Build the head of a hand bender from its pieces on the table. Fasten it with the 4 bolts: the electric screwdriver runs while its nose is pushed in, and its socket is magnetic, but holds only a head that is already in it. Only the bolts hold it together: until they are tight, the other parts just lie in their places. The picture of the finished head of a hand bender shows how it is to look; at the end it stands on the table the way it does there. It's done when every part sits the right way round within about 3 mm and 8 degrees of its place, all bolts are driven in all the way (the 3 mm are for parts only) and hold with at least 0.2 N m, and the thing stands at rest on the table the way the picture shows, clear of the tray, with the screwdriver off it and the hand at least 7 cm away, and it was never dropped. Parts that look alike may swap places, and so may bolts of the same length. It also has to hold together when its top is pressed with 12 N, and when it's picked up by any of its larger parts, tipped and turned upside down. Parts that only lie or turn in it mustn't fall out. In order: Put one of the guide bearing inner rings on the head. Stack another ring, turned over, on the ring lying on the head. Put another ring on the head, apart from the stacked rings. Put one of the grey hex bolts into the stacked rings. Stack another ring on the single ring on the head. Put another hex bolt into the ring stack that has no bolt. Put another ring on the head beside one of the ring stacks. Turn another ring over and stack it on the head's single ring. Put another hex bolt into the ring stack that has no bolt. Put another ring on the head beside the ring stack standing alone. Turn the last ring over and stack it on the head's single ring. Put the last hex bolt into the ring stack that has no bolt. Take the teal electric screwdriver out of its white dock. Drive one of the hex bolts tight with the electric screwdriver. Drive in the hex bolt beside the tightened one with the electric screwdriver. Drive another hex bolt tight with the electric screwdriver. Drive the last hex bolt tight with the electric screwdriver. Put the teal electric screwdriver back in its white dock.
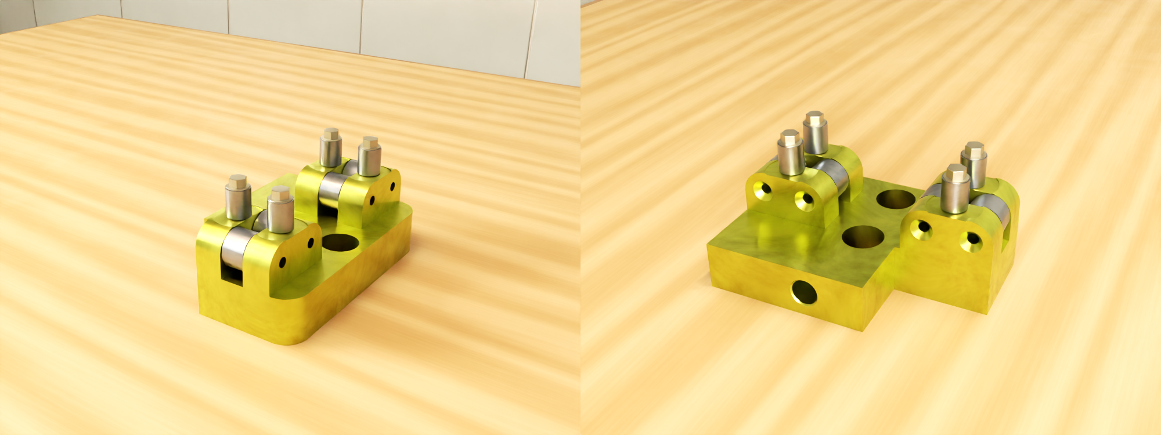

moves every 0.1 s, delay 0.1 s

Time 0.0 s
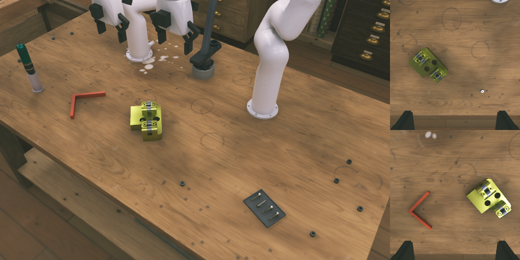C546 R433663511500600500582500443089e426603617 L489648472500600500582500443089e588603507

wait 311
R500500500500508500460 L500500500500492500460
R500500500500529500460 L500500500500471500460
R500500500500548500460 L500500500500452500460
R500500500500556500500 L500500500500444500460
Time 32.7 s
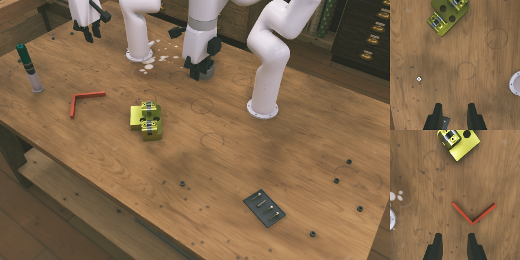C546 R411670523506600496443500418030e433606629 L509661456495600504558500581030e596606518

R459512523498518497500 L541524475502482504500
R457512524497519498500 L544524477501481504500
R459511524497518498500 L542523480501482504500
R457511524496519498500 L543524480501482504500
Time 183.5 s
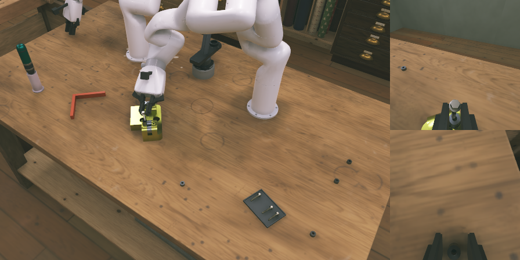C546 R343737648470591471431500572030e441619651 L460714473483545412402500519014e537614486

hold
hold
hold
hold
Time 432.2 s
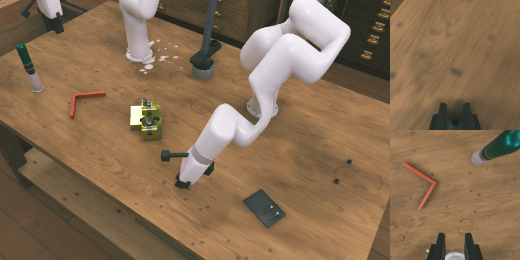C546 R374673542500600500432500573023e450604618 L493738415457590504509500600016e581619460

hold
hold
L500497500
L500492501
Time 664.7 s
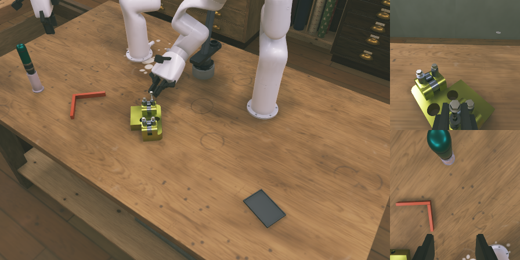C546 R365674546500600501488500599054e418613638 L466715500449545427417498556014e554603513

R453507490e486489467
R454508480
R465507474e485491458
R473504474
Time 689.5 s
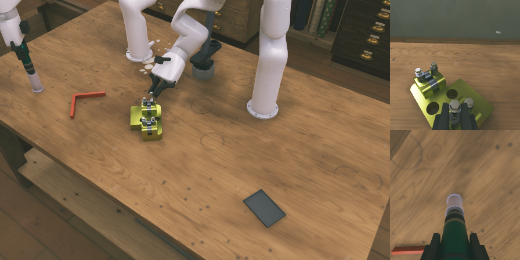C546 R336697536500600501488499599035e404610614 L465716500449545427417498556014e553604514

hold
L500502500
L500503500
L501504500
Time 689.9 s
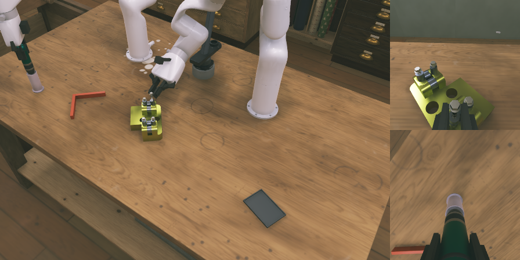C546 R336697536500600501488499599035e404610614 L465716500449545427417498556014e553604514

L501504500
L500503500
L500503500
L499502500
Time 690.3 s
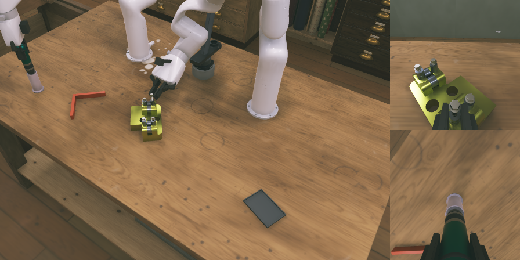C546 R336697536500600501488499599035e404610614 L466718500449545427417498556014e551604514

L500503500
L500503500
L500504500
L500504500
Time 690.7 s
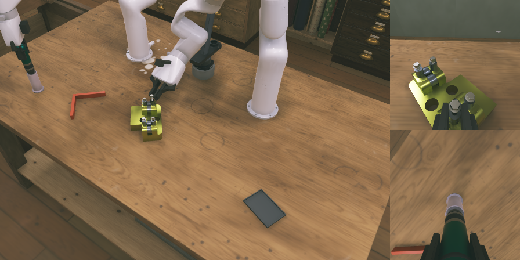C546 R336697536500600501488499599035e404610614 L466719500449545427417498556014e550605514

L500503500
L500502500
L500502500
L500502500500500500514
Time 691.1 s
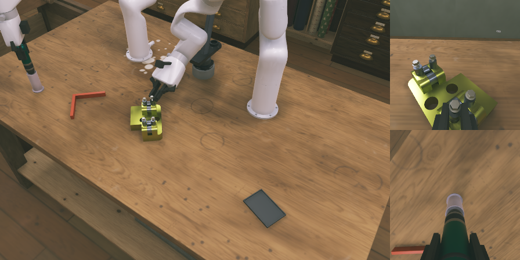C546 R336697536500600501488499599035e404610614 L465720500449545427417498556014e548605514

L500501500500500500507
hold
hold
hold
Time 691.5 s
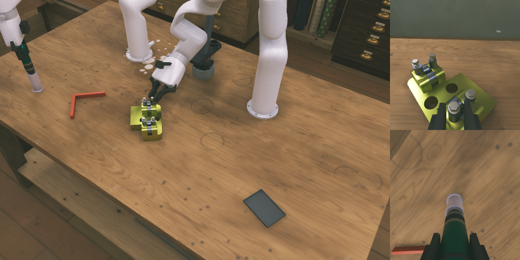C546 R336697536500600501488499599035e404610614 L465721500449545427417498556021e548605514

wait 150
R500498500 L500499500
R500492499 L501493501
R500483499 L501485501
R499471499 L501475498501500499500
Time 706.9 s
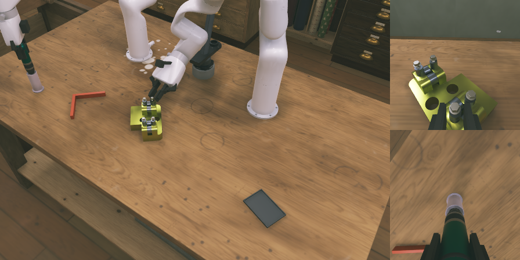C546 R336696536500600501488499599035e404610614 L466719500449545427417498556021e549605514

R498463500 L502470490503500498500
R498458500e507497501 L499474474505500497500
R500458500 L497485459507500495500
R502460500 L496494449508500493500
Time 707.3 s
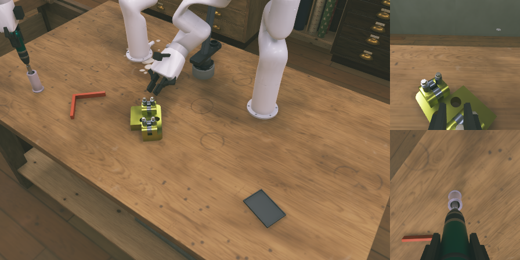C546 R336681536500600501488499599035e408608614 L466708494450550429417498556021e563602512

R507460496 L495495447510500493500
R518466493 L498496446510500493500
R530473490e512496504 L503495446511500493500
R542485486 L512496447512500492500
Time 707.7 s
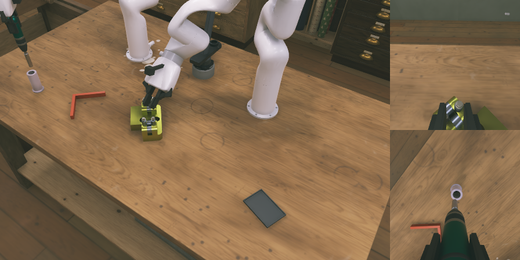C546 R341666534500600501488499599035e412606613 L465706472456563436417499556021e569601508

R549495484 L520494450513501492500
R552501482500500499500e504502515 L531495458513501492500e523500494
R551501483 L539495464513500492500
R552502482 L546497471513500491500
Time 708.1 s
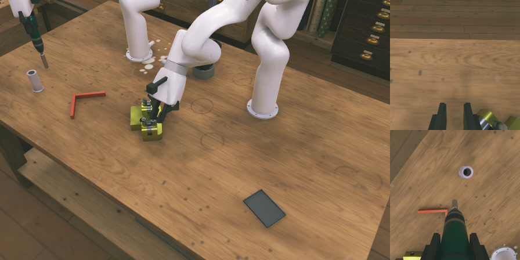C546 R361665527500600500488500599035e415606618 L475704453465579449417499556021e575601506

R551501481e502501505 L548496476512501491500
R552500482 L551497479513500491500
R552499484 L549497482513500491500
R552498483e501499498 L550496483512500491500e540514495
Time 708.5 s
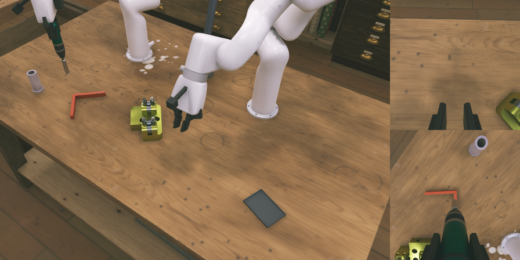C546 R383665520500600501488499599035e416606621 L495703443475590465417499556021e592604505

R551498482 L551494482512501491500
R551500483 L551494482512501491500
R549501484 L549494482512500490500
R550500484e503497489 L549494481511499490500e510506500
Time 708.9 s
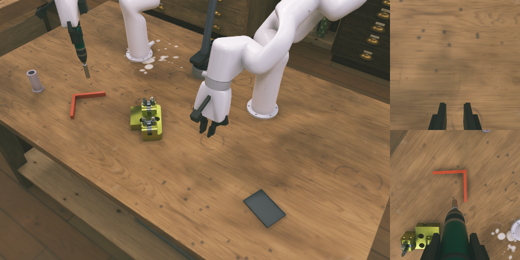C546 R404666513500600501488499599035e418606619 L516701437486597482418499557021e607610505

R550500483 L546494482511500491500
R548501483 L538495485509500492500
R549501482 L530495488507500494500
R551501483 L520496492504500495500
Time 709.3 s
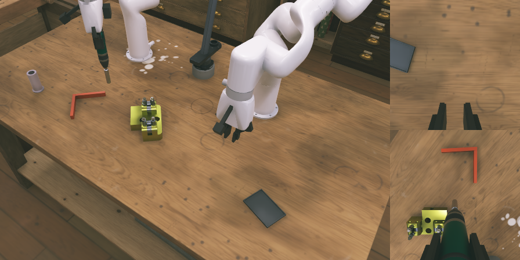C546 R425666506500600501488499599035e421604614 L534699430496600496418499557021e611612505

R550500483 L512497494502499496500
R550499484 L505499497
R548500485
R537507488 L500499499500500500500
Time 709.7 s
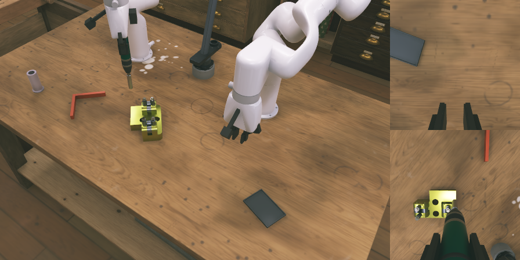C546 R447667500500600501488499599035e427602605 L539698429500600500417500556021e610611505

R525515492
R512516496
R504511499
R499505500
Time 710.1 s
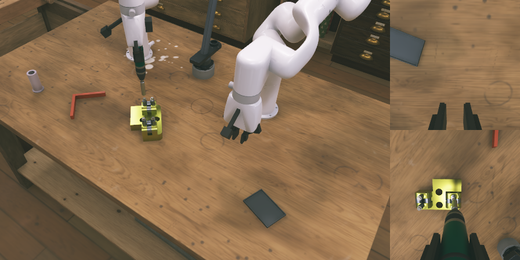C546 R456672497500600501488499599035e432601600 L538698428500600500417500556021e609611505

hold
hold
hold
R500499500
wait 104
R500501499
R500503499
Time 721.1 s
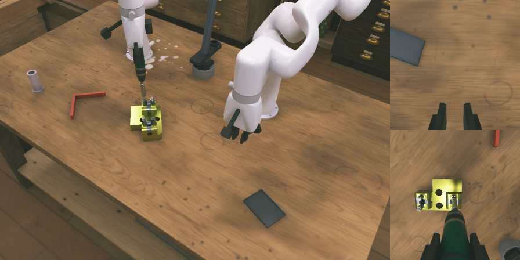C546 R456673497500600501488499599035e432601600 L538698428500600500417500556021e609611505

R500505499
R500506499
R499506500
R498507501
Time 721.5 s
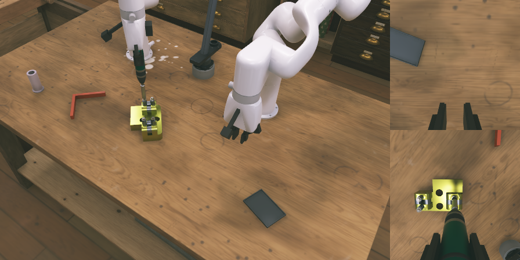C546 R456675496500600501488499599035e432601600 L538698428500600500417500556021e609611505

R498507501
R499507502
hold
hold
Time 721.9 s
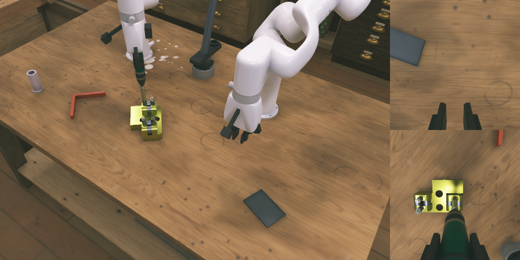C546 R456678496500600500488500599035e432601600 L538698428500600500417500556021e609611505

hold
hold
hold
hold
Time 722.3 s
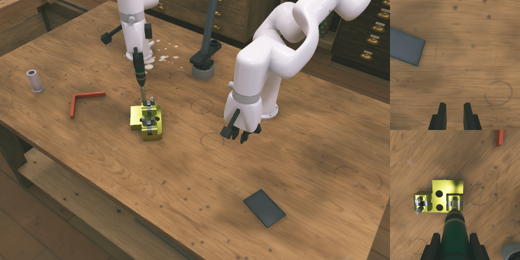C546 R456678496500600500488500599035e432601600 L538698428500600500417500556021e609611505

hold
hold
hold
hold
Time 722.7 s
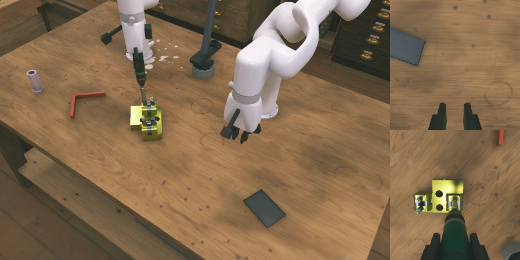C546 R456678496500600500488500599035e432601600 L538698428500600500417500556021e609611505

hold
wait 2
R500505501
R500506501
R500506501
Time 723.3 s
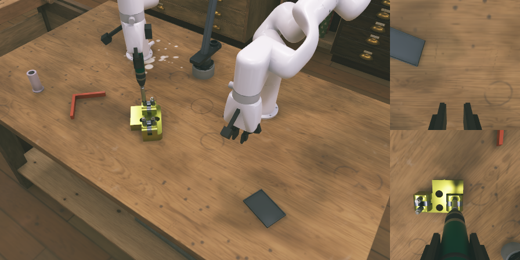C546 R456678496500600500488500599035e432601600 L538698428500600500417500556021e609611505

R500506502
R500507502
hold
hold
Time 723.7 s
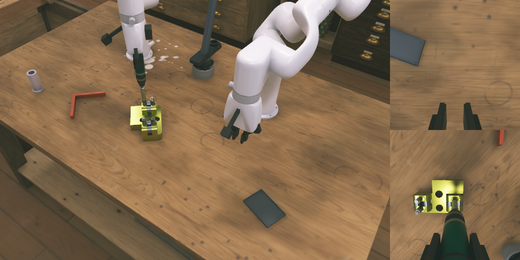C546 R456679496500600500488500599035e432601600 L538698428500600500417500556021e609611505

R499507502
hold
hold
R500507502
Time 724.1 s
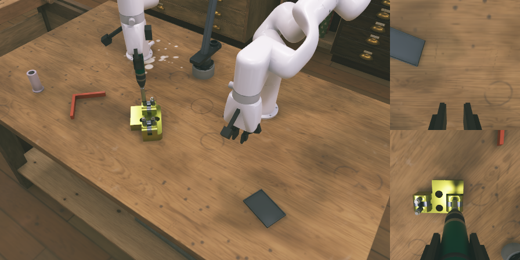C546 R455679496500600500488500599035e432601600 L538698428500600500417500556021e609611505

hold
R500507502
R500507502
hold
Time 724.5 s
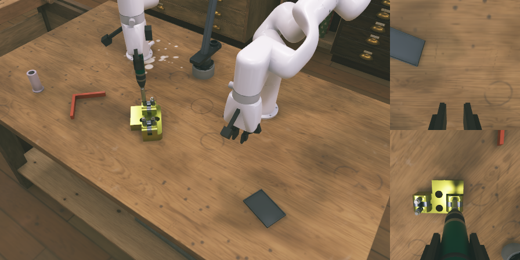C546 R456679496500600500488500599035e432601600 L538698428500600500417500556021e609611505

R500507502
R500507502
hold
R500507502
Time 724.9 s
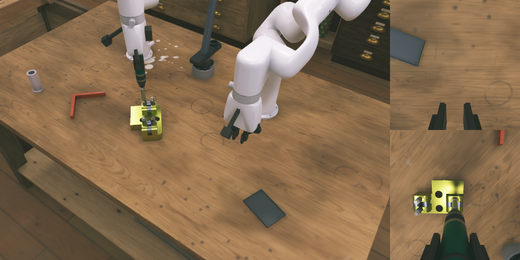C546 R456680496500600500488500599035e432601600 L538698428500600500417500556021e609611505

hold
R499507502
R499507502
R499508502
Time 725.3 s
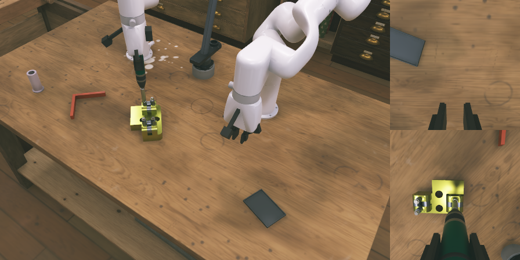C546 R456680496500600500487500599035e432601600 L538698428500600500417500556021e609611505

R499507502
hold
Re513499502
hold
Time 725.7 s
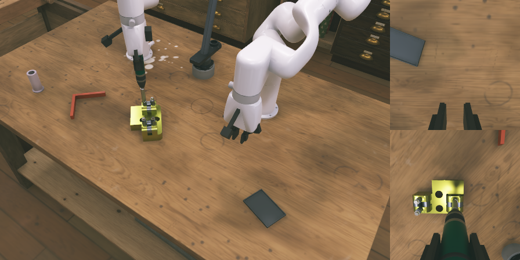C546 R455680496501600500488500599035e432601599 L538698428500600500417500556021e609611505

hold
hold
R500508502
hold
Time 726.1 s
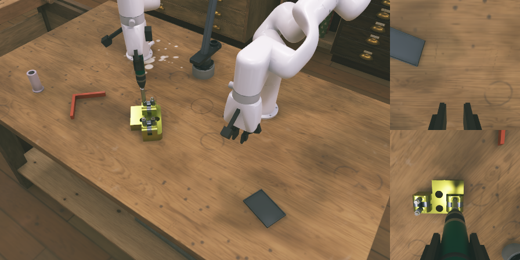C546 R456680496501600500488500599035e435601600 L538698428500600500417500556021e609611505

hold
R500504503
R499498503
R500488503
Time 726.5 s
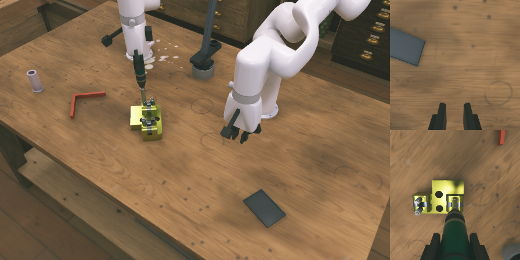C546 R456679496500600499488501599035e435601600 L538698428500600500417500556021e609611505

R501479502
R508473500
R520481499
R523496500502500500500
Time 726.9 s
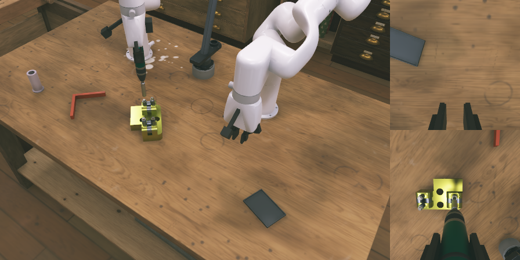C546 R457672497500600500488500599035e435601601 L538698428500600500417500556021e609611505

R516502499
R505504498
hold
hold
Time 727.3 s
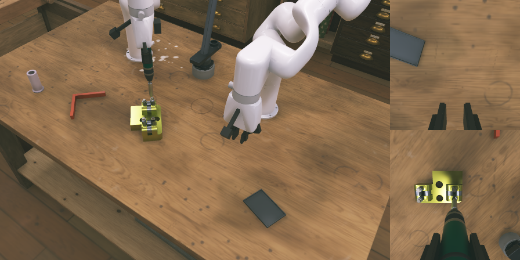C546 R463673496500600502488498599035e437601599 L538698428500600500417500556021e609611505

hold
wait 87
R500501500
R500504501
R500506501
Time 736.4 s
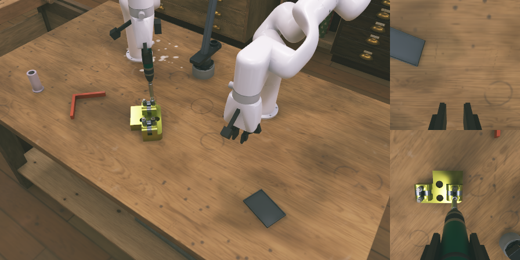C546 R463673496500600501488499599035e437601599 L538698428500600500417500556021e609611505

R500506500
R500505500
R500507502
R499508503
